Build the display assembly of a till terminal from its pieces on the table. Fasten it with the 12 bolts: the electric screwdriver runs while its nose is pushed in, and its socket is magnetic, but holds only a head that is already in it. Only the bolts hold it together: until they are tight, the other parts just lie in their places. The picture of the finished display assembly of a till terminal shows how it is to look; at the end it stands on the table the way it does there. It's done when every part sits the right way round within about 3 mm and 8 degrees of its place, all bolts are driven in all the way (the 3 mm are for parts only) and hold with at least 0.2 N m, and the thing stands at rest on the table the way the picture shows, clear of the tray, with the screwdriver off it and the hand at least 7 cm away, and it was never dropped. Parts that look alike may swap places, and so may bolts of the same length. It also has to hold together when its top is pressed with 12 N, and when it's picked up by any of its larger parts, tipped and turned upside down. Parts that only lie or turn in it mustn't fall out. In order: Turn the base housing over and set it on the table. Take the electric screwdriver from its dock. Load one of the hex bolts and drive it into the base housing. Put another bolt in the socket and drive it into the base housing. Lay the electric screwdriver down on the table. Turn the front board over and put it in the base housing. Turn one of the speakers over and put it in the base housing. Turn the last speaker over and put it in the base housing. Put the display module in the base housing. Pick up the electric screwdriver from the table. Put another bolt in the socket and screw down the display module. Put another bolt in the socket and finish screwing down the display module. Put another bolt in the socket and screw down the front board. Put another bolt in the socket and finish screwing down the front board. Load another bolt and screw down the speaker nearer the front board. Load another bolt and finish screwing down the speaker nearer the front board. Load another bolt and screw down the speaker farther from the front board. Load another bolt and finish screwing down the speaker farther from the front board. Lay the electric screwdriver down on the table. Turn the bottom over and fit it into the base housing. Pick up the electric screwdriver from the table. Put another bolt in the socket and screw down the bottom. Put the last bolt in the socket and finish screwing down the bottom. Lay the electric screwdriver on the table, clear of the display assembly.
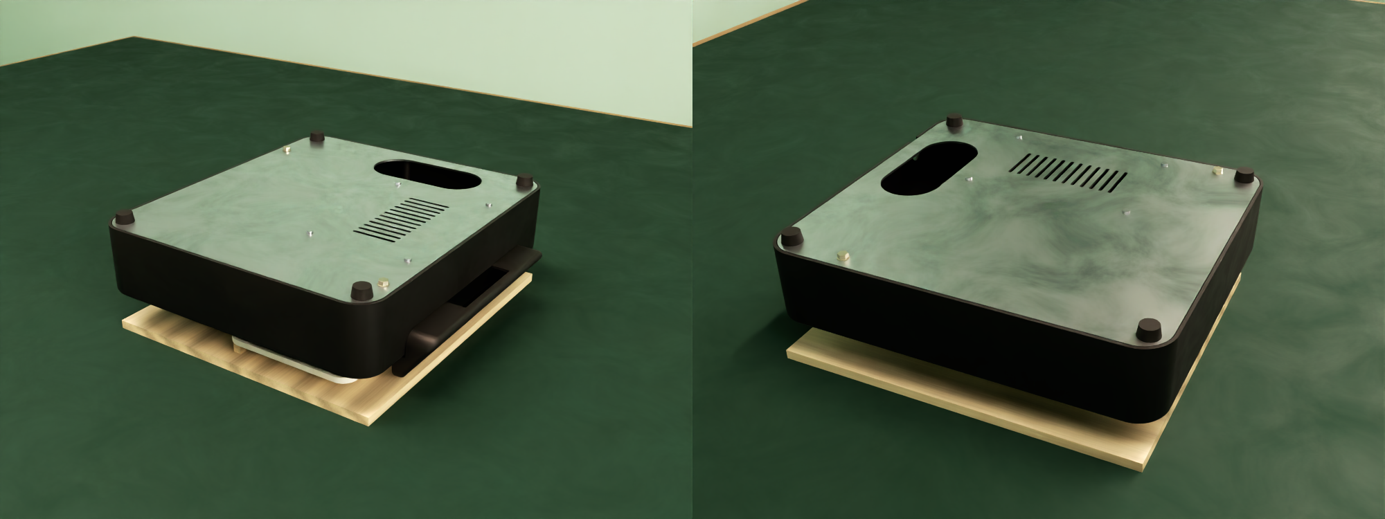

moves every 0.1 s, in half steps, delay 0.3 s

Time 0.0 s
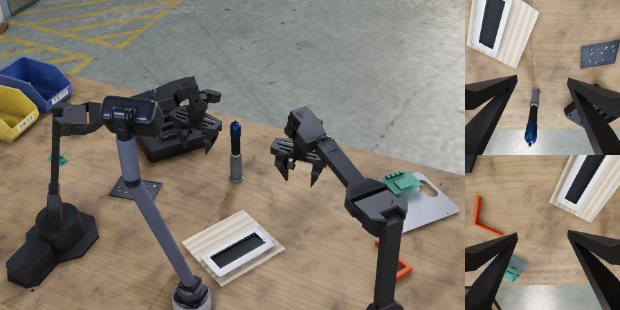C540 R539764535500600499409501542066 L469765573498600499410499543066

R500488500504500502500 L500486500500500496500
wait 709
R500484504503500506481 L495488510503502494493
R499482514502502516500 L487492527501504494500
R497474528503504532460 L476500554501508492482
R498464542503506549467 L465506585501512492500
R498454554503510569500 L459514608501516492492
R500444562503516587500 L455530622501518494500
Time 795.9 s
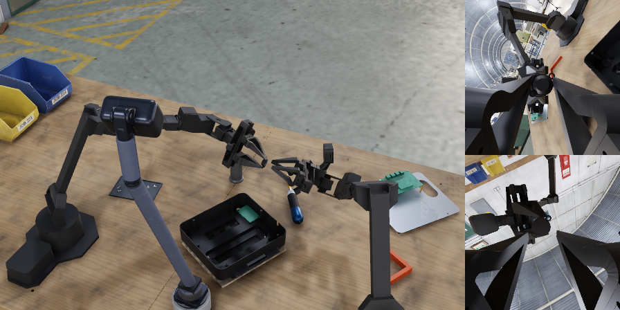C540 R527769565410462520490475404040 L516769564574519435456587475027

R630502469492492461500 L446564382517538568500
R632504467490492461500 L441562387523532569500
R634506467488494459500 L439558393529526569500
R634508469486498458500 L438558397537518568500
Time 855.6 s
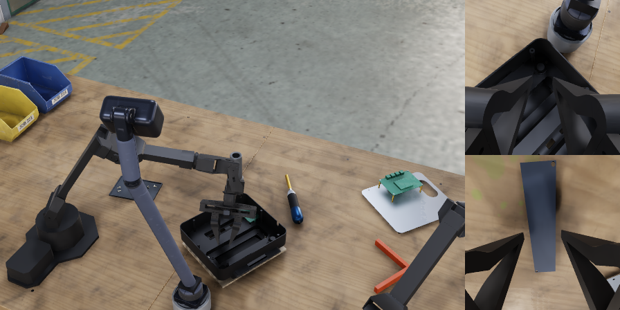C540 R688821532496600503401496514049 L487800519486584447401491511026

L405470599521472492500
L403476601523472492495
L401484602523474494500
L399490602523476494500
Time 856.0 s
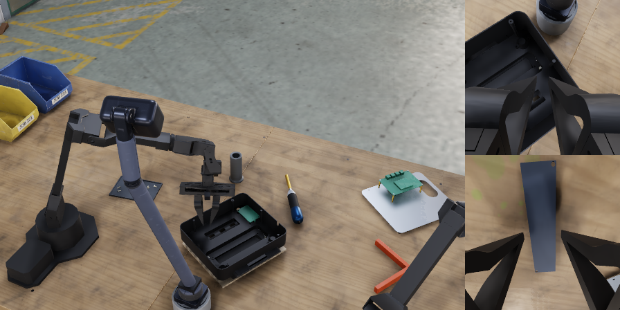C540 R688821531496600503401496514049 L474796533495589454400493497014

L401500600522478496500
L403506601522480496500
L405512599522480496500
L405518599522482498500
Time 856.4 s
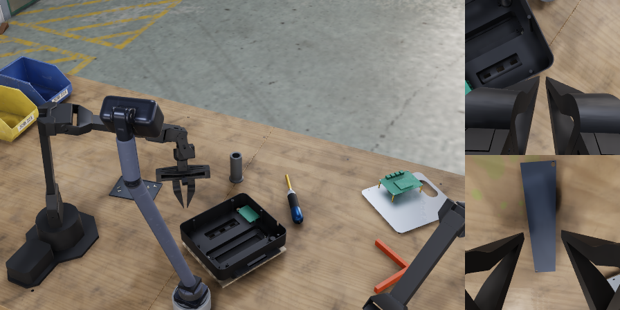C540 R688821532496600503401496514049 L458796550501594465402495482008

L406524597522482500500
L408530597522482500500
L410534595520484500500
L412538596520484502500
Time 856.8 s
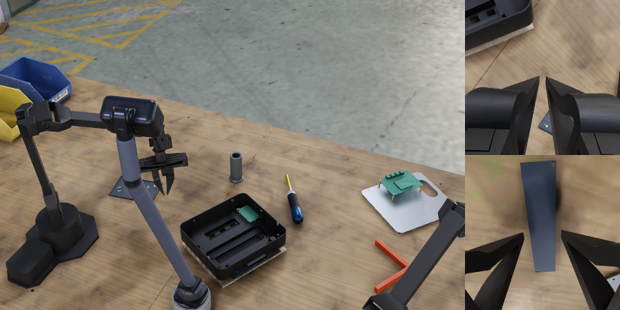C540 R688821532496600503401496514049 L443799566504597476404497471008

L412542596520486504500
L416550592517486506500
L423554585514488505500
L439556568510490505500
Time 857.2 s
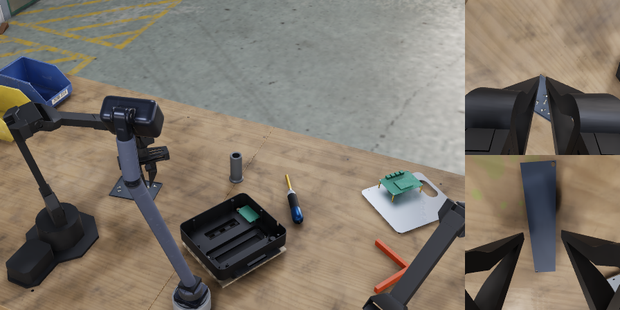C540 R688821532496600503401496514049 L428806582504599487408498462008

L455554550508494505500
L473546529
L486538515
L495526506
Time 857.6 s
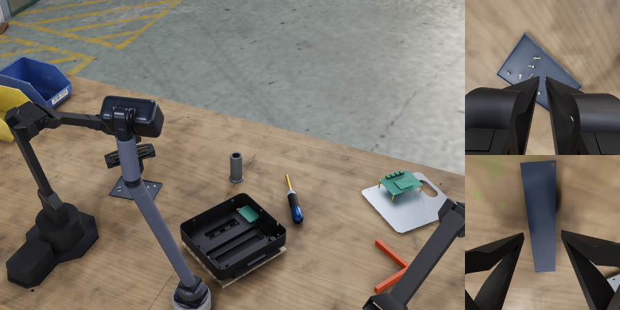C540 R688821532496600503401496514049 L415814595501600494411498455008

hold
hold
hold
hold
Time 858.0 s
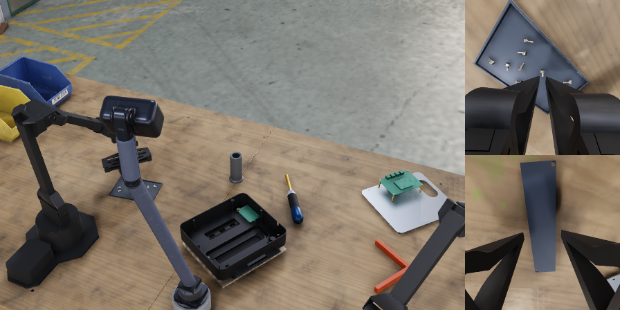C540 R688821532496600503401496514049 L412821599500600496411498454008

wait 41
R506482505
R506496505
R503510506
R502516504
R502516504
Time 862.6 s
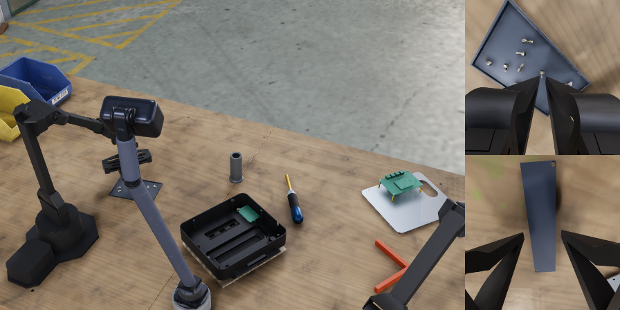C540 R688821532496600503401496514049 L412822599500600496411498454008

R502508504500500498500
hold
hold
hold
